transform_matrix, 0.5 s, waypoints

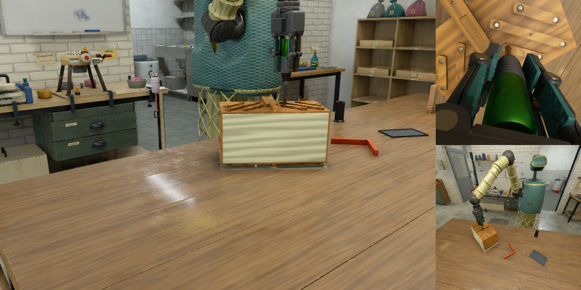R 741 -444 290, -1 3 -100, 99 16 -1, 29. Base. Camera 1552 -1230 387, -79 54 -29, 56 83 -1
matrix: -0.156 0.988 -0.012 0.741 0.987 0.156 0.029 -0.444 0.030 -0.007 -1.000 0.290; gripper: 0.029
base: 0.000 0.000 0.000

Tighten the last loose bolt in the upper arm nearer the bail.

matrix: -0.155 0.988 -0.015 0.740 0.987 0.156 0.036 -0.444 0.038 -0.010 -0.999 0.286; gripper: 0.001
